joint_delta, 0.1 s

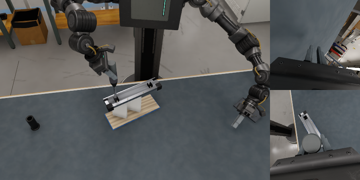R joints 115 20 -109 65 -70 51 40, 615 -128 374, -12 51 -85, 97 26 2, 37. L joints 35 55 -30 60 -51 15 -38, 628 499 59, 64 -50 -58, 61 -13 78, 14. Torso joints 722. Base. Camera 1267 30 1099, -62 -6 -78, -10 99 1

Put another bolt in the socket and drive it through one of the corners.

R491506507510504488504490 L460502565534514401667500 B500500500
